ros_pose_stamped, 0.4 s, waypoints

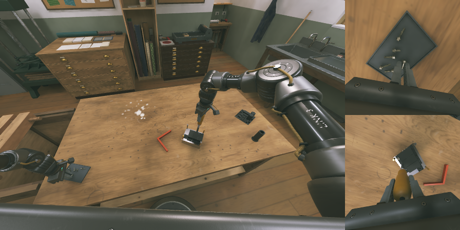R 620 -167 224, 1 1 -100, -74 67 0, 34. L 300 651 15, 0 0 -100, -93 -37 0, 8. Base. Camera 129 3 803, 66 2 -75, 3 -100 0
right_pose: {position: {x: 0.6201, y: -0.1670, z: 0.2241}, orientation: {x: -0.407, y: 0.913, z: 0.001, w: 0.005}}
right_gripper: {position: 0.0345}
left_pose: {position: {x: 0.3004, y: 0.6511, z: 0.0150}, orientation: {x: -0.828, y: 0.561, z: 0.001, w: 0.001}}
left_gripper: {position: 0.0079}
base: {forward: 0.0000, left: 0.0000, turn_left: 0.000}

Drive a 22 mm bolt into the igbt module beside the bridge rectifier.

right_pose: {position: {x: 0.6205, y: -0.1657, z: 0.2206}, orientation: {x: -0.407, y: 0.913, z: 0.001, w: 0.005}}
right_gripper: {position: 0.0000}
left_pose: {position: {x: 0.3005, y: 0.6512, z: 0.0138}, orientation: {x: -0.828, y: 0.561, z: 0.001, w: 0.001}}
left_gripper: {position: 0.0089}
